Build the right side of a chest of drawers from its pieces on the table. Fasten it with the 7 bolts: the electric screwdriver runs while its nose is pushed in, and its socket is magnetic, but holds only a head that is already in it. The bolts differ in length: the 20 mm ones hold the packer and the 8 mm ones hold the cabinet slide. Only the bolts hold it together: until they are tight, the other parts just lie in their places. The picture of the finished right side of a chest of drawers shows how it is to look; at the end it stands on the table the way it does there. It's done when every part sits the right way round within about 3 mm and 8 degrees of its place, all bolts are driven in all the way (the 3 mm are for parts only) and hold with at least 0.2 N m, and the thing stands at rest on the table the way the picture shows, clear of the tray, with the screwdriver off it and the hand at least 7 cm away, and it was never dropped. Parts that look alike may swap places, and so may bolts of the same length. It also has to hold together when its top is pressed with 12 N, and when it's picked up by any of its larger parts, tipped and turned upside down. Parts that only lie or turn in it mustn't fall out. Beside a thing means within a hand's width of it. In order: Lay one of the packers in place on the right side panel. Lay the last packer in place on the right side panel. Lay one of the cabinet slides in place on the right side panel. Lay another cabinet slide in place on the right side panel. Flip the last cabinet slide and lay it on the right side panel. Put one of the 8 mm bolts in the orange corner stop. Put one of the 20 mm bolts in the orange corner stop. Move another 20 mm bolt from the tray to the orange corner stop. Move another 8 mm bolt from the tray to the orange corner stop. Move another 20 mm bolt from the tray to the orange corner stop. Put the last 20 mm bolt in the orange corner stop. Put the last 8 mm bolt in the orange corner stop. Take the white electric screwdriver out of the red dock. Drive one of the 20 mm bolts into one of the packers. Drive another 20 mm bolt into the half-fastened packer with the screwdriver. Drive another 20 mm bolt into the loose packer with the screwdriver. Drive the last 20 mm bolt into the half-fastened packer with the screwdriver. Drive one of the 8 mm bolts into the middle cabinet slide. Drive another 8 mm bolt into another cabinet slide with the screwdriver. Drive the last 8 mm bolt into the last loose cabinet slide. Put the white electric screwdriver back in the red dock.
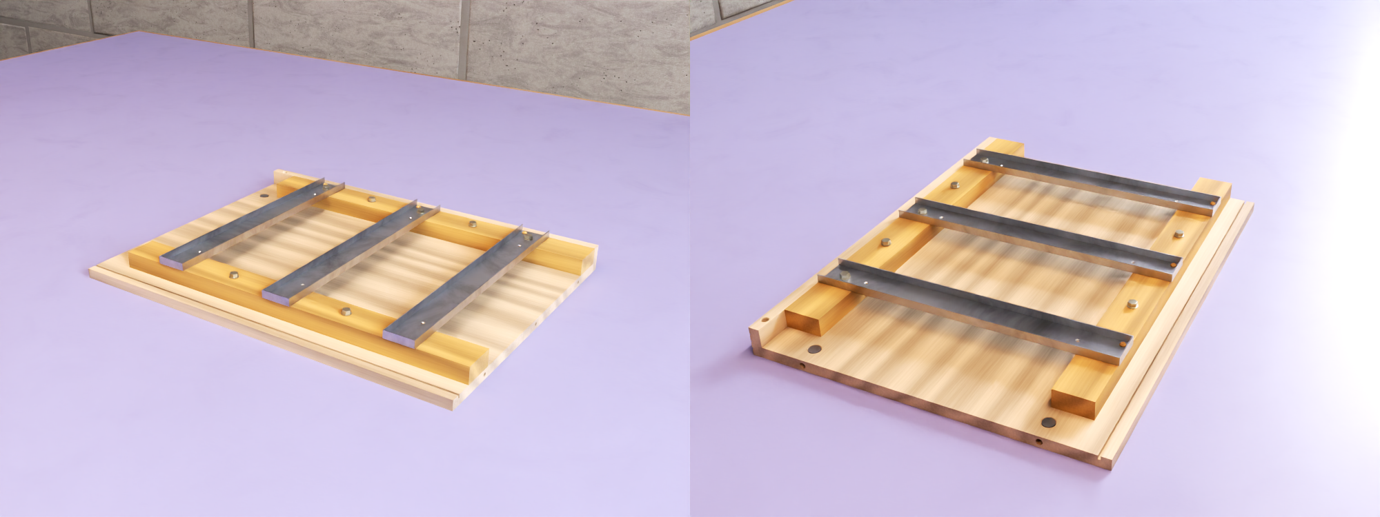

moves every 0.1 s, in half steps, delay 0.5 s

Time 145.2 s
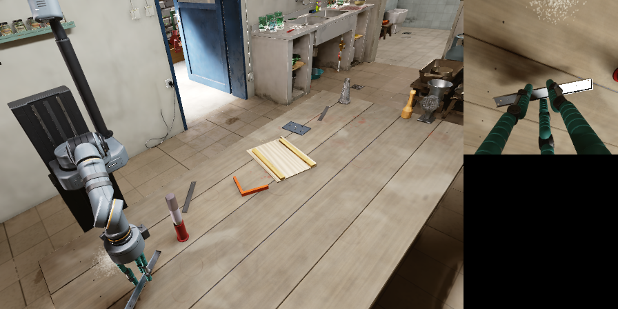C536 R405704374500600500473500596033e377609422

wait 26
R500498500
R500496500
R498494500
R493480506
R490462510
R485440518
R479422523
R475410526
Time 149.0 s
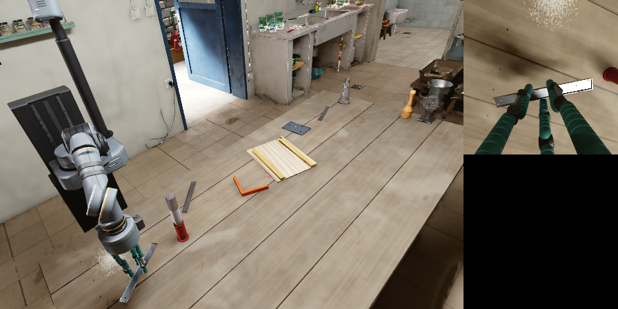C536 R402691377501600499473501596033e374599427

R477414526
R482432520e488484519
R485450516
R492470510
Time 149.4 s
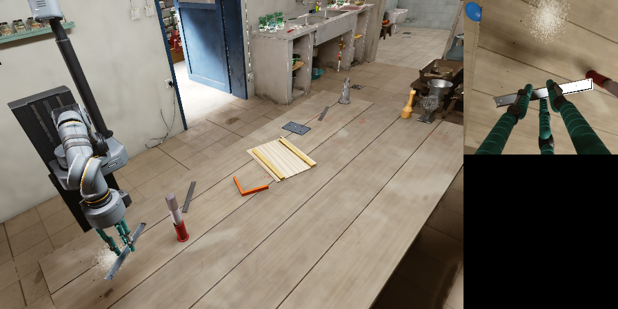C536 R396670384501600499473501596033e368587436

R497486503
hold
hold
hold
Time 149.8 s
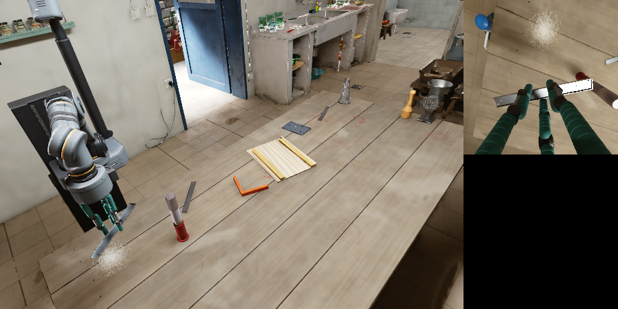C536 R392654388501600499473501596033e364582441

hold
hold
B500501500
B500506500
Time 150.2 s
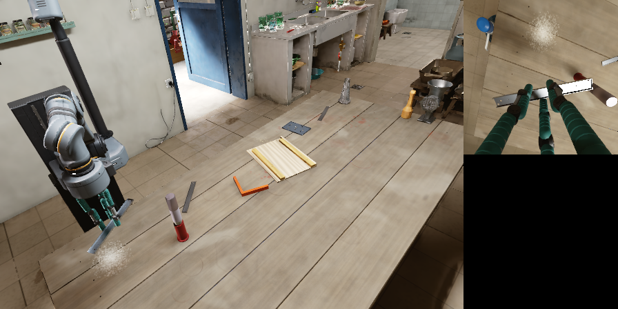C536 R392653389500600500473500596033e364582441

B500513500
B500520500
R503500503 B500526500
B500533500
B500539500
B500545500
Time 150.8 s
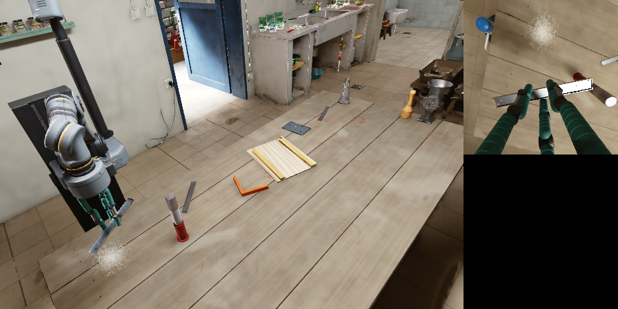C536 R392653389501600500473500596033e364582441

B500551500
B500556500
B501559500
B501563500
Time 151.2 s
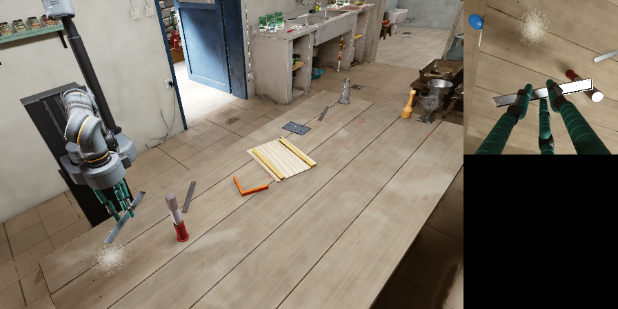C536 R404653400500600500473500596033e376582452

B499566500
B499569500
B501571500
B501572500
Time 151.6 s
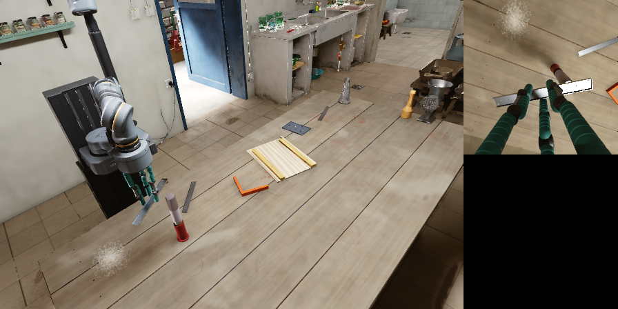C536 R421652416500600500473500596033e394582468

B500572500
B500572500
B500571500
B500569500
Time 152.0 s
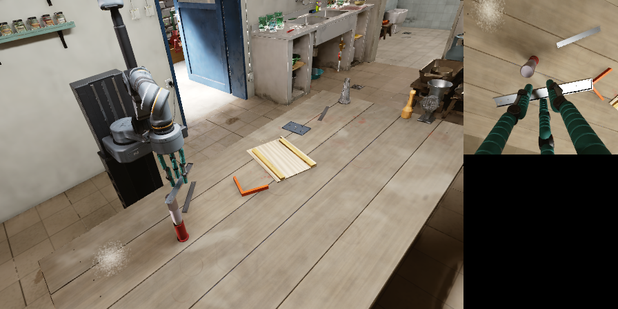C536 R444652436500600500473501596033e416582488

B500567500
B500564500
B500560500
B500556500
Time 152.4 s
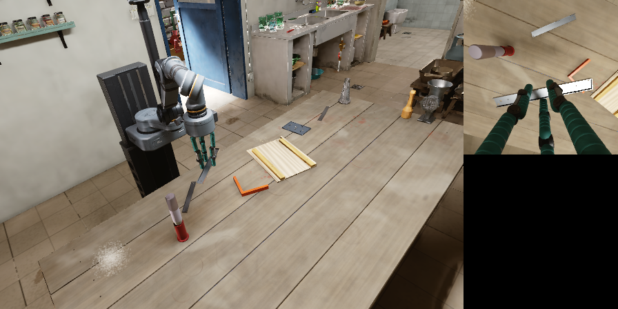C536 R467652457500600500473500596033e439582509

B500552500
B500547500
B500541500
B500534500
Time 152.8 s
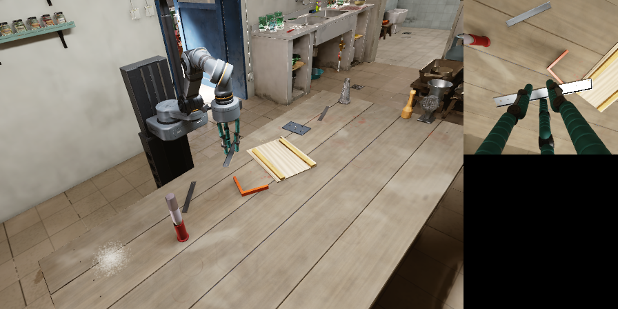C536 R488653476500600500473500596033e460582528

B500528500
B500521500
B500515500
B500508501
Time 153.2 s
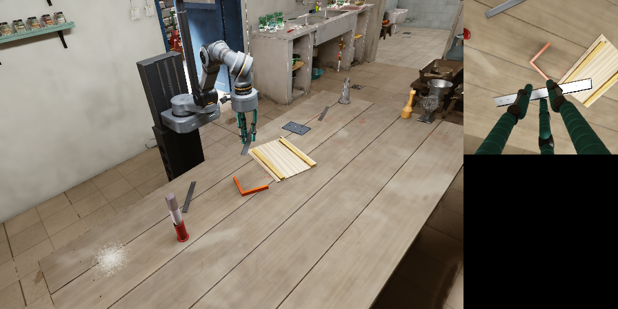C536 R504653490500600500473500596033e475582542

hold
hold
hold
hold
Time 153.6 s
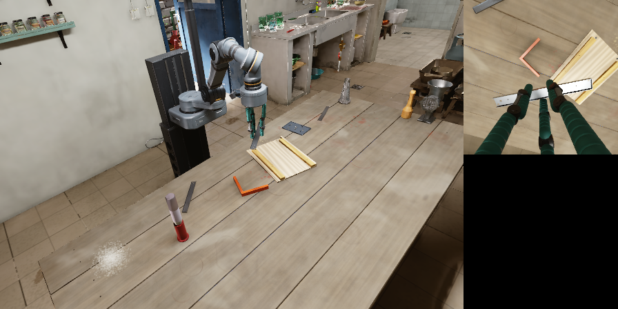C536 R511653497500600500473500596033e483582549

hold
hold
hold
hold
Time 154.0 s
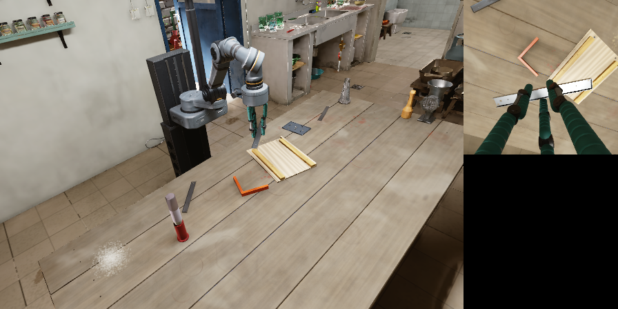C536 R511653497500600500473500596033e483582549

hold
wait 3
R500500500500502500500
R502502500500504500500
R507506503500512500500
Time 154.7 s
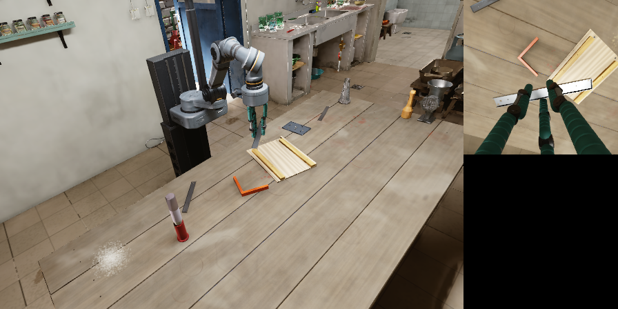C536 R511653497500600500473500596033e483582549

R509512504500524500500
R514518507500538500500
R519522510500550500500
R523526511500558500500
R525526513500562500500
R523528511500564500500
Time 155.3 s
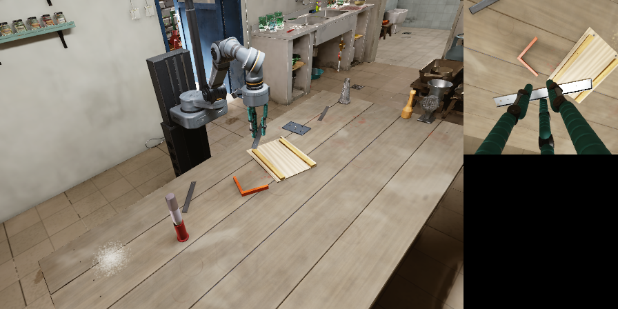C536 R512654497500600500480500598033e484582549

R523528511498564500500
R523528511498562498500
R525528513500562498500
R523528513500564500500
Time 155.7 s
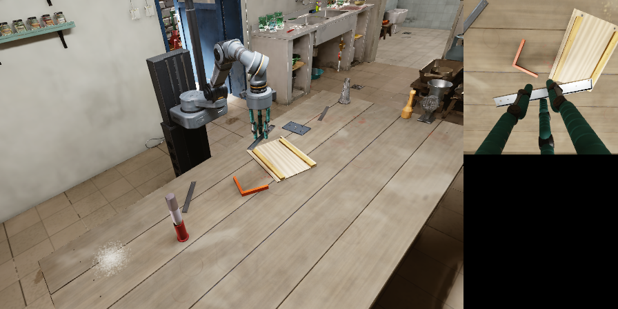C536 R516659499500600500519500598033e488584551

R523530511500564500500
R525528511500562500500e521522510
R523528511500562500500
R523528511498564500500
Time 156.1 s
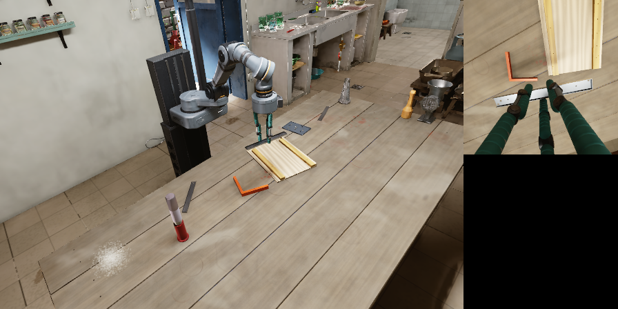C536 R522665502500600500562500578033e492587553

R523528511498564500500
R525528511500562498500
R525528511500562498500
R523528511500564500500
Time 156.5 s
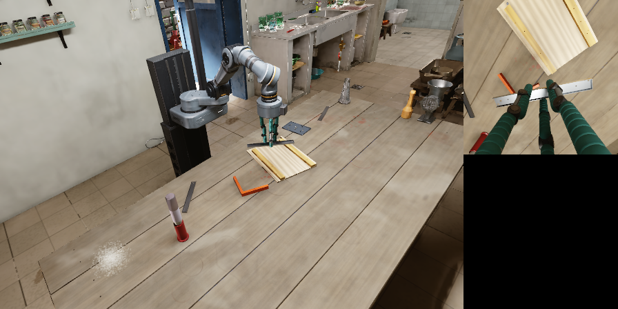C536 R526671504500600500589500546033e495590554

R523528511500564500500
R523530511498564500500
R523530511498562500500
R523528511498562500500
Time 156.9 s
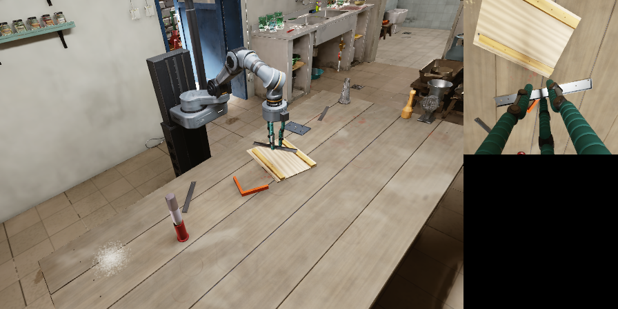C536 R531677507500600500600500500033e499594555

R523528509500564500500e516530507
R525528511500564498500
R525528511500562498500
R523528511498562500500
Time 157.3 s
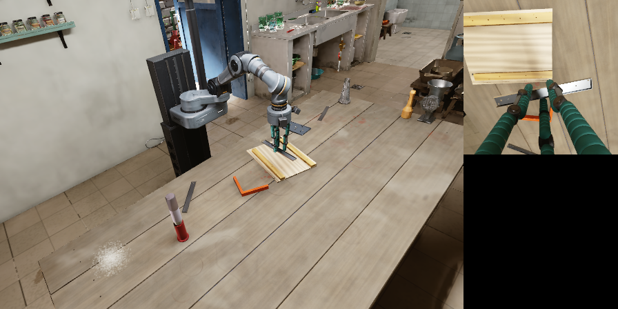C536 R537684510500600500585500448033e504600557

R523528511500564500500
R523528511500564500500
R523528511500562500500
R525528511498562500500
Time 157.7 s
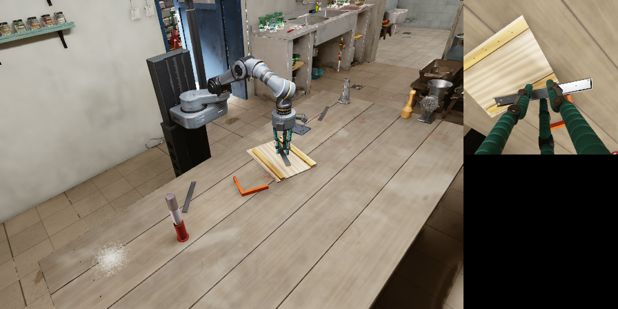C536 R543691512500600500552500414033e508606558

R525528511498562500500
R523528511498560500500e514536509
R521528510500556498500
R514528509500544498500
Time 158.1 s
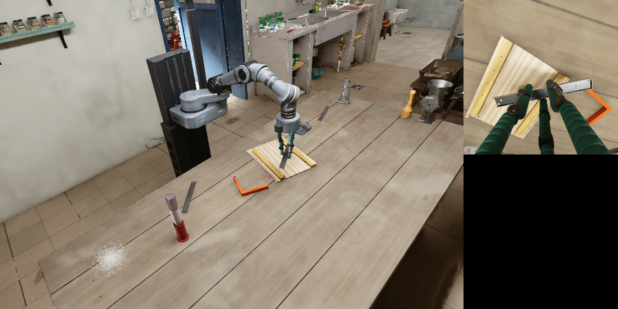C536 R547697514500600500506500400033e511612558

R509526504500530500500
R505528505500516500500
R504528501
R500526500
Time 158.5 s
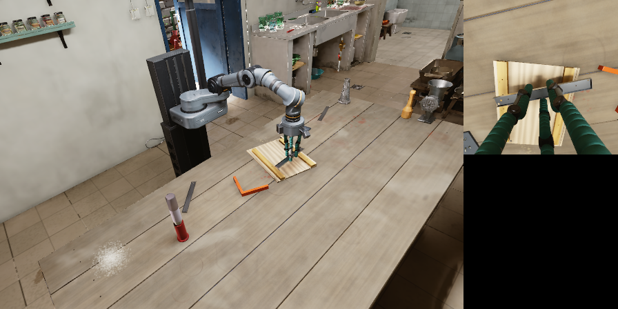C536 R553703517499600500461499408033e515620560

R500524500
R500518500
R500512500500502500500
R500506500
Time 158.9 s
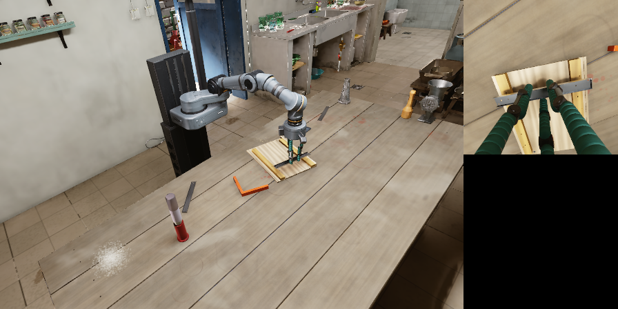C536 R555709518500600500444500417033e516624560

hold
hold
hold
hold
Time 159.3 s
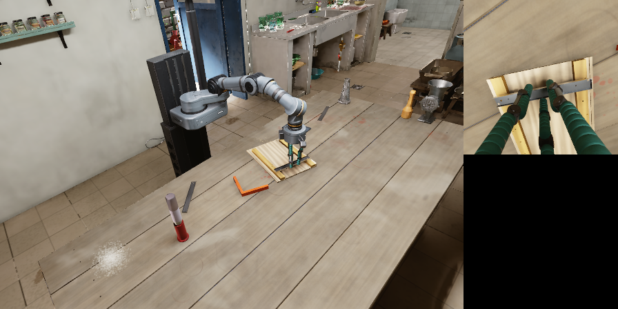C536 R555714518500600500444500417033e516626560

R500502500
hold
R500500500
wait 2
R498502500
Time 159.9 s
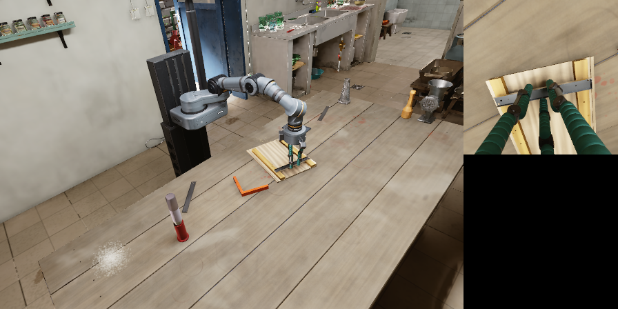C536 R555715518500600500443500418033e516626560

hold
R500502500
R500502500
R500504500
R500504500
R500504500
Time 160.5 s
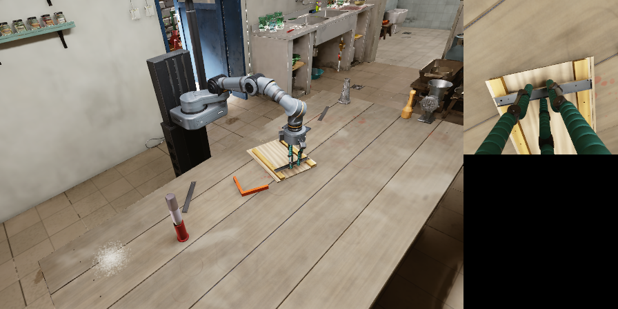C536 R555715518500600500443500418033e516626560

R500504500
R500504500
R500506498
hold
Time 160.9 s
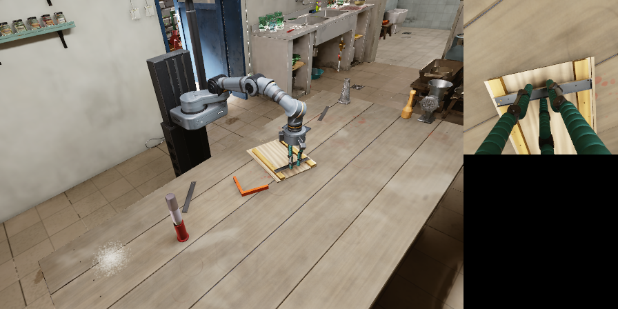C536 R555716518500600500443500418033e516627560

R500500500
hold
hold
hold
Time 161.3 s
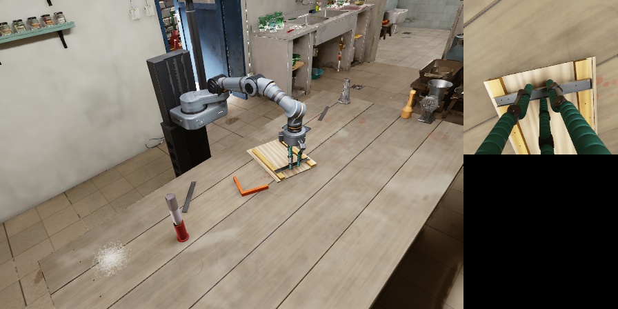C536 R555716518500600500443500418033e516627559

hold
hold
hold
R500500500500500500515
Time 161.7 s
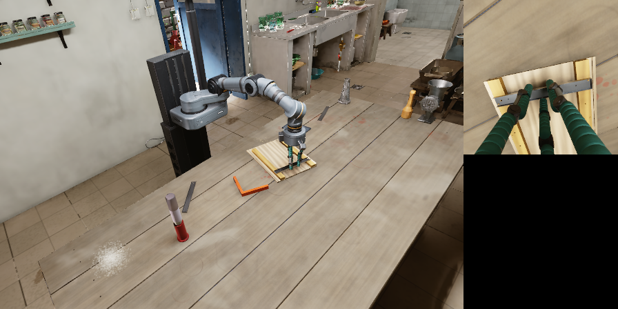C536 R555716518500600500443500418033e516627560

R500502498500500500511
hold
R500500500
hold
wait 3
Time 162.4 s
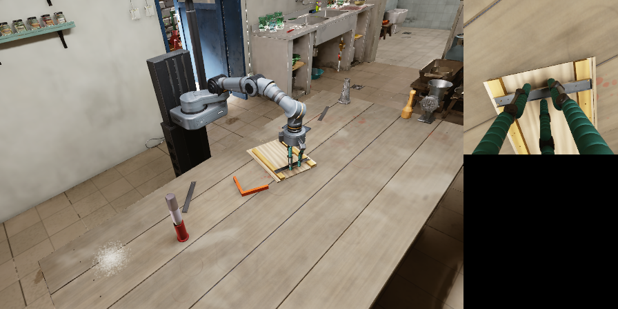C536 R555716517500600500443500418044e516627559

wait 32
R500498500
R500492500
R500486500
R498478498
R496472499500498500509
R483470496500496500500
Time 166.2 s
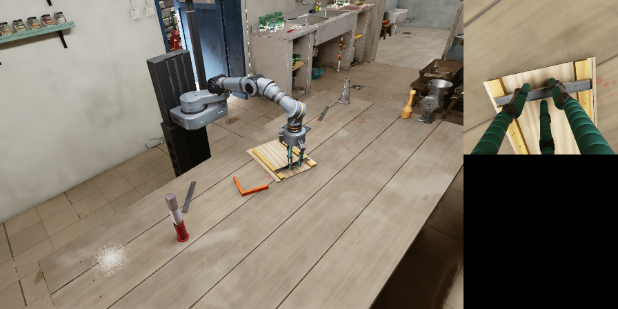C536 R555716518500600500443500418045e516627560

R470470492500494500500
R446476488500488500500
R426486482500482502500
R411494477500480502500
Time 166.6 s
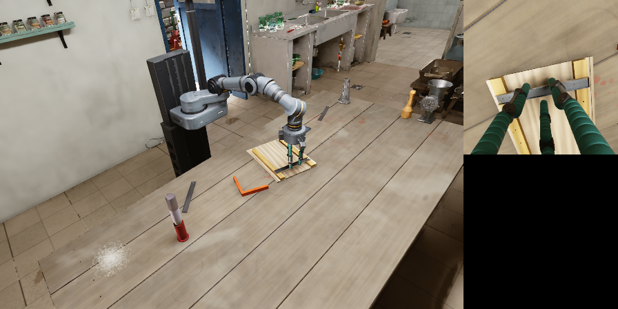C536 R554713517500600500443500418045e515624560

R404500474500478500500
R400502475500476500500
R400502475500476502500
R400502473500478502500
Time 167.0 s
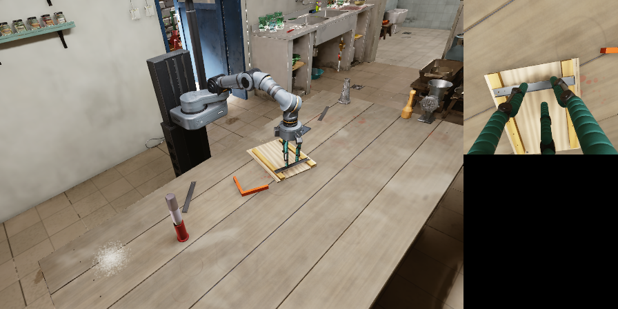C536 R545707515500600499449500414054e509617560

R400502473500478502500e447490485
R398502476500478502500
R400500475500476502500
R400500473500476502500
